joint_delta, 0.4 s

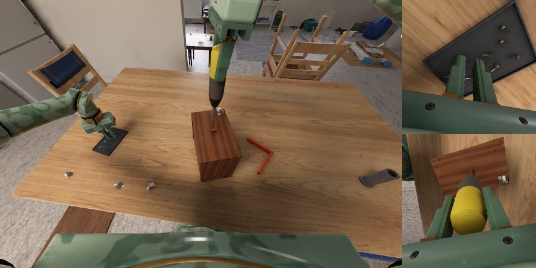R joints 118 19 -77 92 -115 129 -65, 440 -36 410, -1 9 -100, 99 13 0, 37. L joints 80 56 -93 72 -118 83 -161, 528 430 37, -1 0 -100, -43 90 0, 12. Torso joints 296. Base. Head 0 54. Camera 157 0 562, 59 0 -81, 0 -100 0

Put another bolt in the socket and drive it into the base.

R502500500499501501499463 L490526515528490502637498 B500500500 E500499
